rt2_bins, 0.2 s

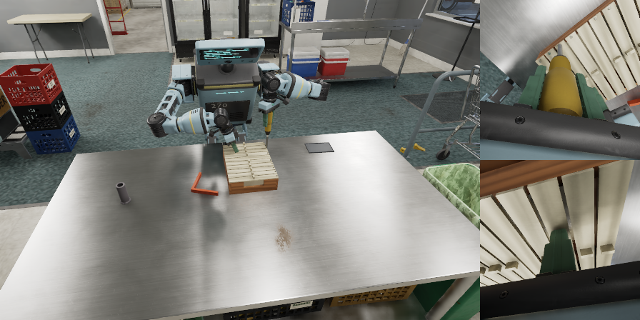R 431 6 852, 1 34 -94, -100 1 -1, 0. L 430 169 1001, 0 0 -100, 65 -76 0, 37. Base. Camera 1625 -145 1681, -79 11 -60, 14 99 0

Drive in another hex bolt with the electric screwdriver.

0 128 128 128 128 128 128 255 128 128 128 128 128 128 192 128 128 128
